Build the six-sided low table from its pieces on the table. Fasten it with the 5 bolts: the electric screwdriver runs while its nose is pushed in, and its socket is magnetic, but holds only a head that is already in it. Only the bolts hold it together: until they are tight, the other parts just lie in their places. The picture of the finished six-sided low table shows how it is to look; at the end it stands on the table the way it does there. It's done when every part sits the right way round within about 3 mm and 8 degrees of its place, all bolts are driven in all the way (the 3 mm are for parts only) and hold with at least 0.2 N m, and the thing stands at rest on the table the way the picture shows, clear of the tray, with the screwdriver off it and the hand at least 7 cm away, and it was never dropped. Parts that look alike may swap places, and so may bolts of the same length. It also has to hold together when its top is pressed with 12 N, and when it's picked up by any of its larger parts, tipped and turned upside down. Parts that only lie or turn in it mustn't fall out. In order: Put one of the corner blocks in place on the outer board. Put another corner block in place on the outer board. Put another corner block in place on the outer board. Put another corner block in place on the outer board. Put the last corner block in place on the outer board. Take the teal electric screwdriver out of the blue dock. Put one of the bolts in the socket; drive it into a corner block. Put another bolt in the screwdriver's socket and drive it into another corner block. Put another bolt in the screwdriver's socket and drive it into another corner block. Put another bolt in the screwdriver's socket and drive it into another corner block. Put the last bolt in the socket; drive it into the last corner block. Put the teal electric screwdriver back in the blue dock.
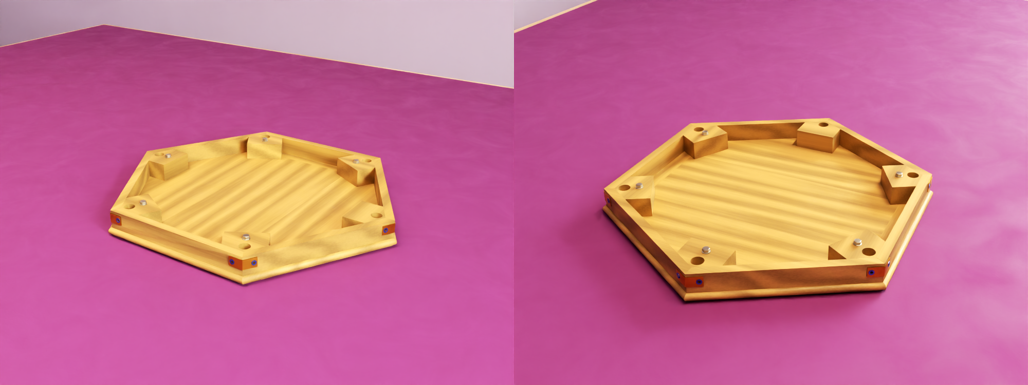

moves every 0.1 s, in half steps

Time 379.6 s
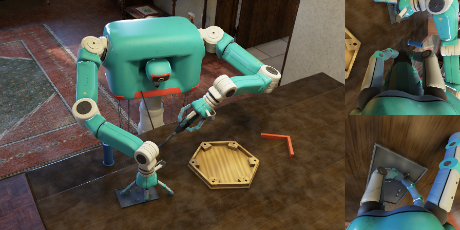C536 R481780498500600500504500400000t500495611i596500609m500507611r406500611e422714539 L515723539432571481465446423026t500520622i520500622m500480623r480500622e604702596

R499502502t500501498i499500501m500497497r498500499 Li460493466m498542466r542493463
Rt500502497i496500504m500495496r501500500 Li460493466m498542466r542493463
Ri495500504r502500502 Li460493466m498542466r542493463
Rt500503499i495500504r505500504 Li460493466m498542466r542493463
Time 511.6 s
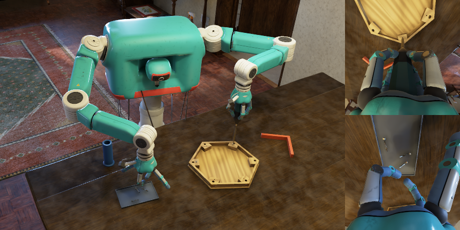C536 R479766504500600500543500591012t500487611i596500609m500512611r404500609e414702535 L573731569501600500401501487026t500520621i519500622m500480622r480500622e623679622

Li460497467r541497466
Li460497467r541497466
Li460497467r541497466
Li460497467r541497466
Li460497467r541497466
Li460497467r541497466
Li460497467r541497466
Li460497467r541497466
Li460497467r541497466
Li460497467r541497466
Li460497467r541497466
Li460497467r541497466
Li460497467r541497466
Li460497467r541497466
Li460497467r541497466
Li460497467r541497466
Li460497467r541497466
Li460497467r541497465
Li460497467r541497465
Li460497467r541497466
Li460497467r541497466
Li460497467r541497466
Li460497467r541497466
Li460497467r541497466
Li460497467r541497466
Li460497467r541497466
Li460497467r541497466
Li460497467r541497466
Li460497467r541497466
Li460497467r541497466
Li460497467r541497466
Li460497467r541497466
Li460497467r541497466
Li460497467r541497466
Li460497467r541497466
Li460497467r541497466
Li460497467r541497466
Li460497467r541497466
Li460497467r541497466
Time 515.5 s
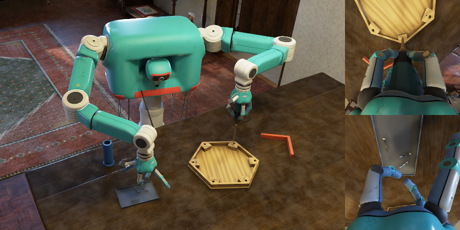C536 R479766504500600500543500591012t500487611i596500609m500512611r404500609e414702535 L573731569501600500401501487026t500520621i519500622m500480622r480500622e623679622

Li460497467r541497466
Li460497467r541497466
Li460497467r541497466
Li460497467r541497466
Li460497467r541497466
Li460497467r541497466
Li460497467r541497466
Li460497467r541497466
Li460497467r541497466
Li460497467r541497466
Li460497467r541497466
Li460497467r541497466
Li460497467r541497466
Li460497467r541497466
Li460497467r541497466
Li460497467r541497466
L499492502i460497467r541497466
L499490502i460497467r541497466
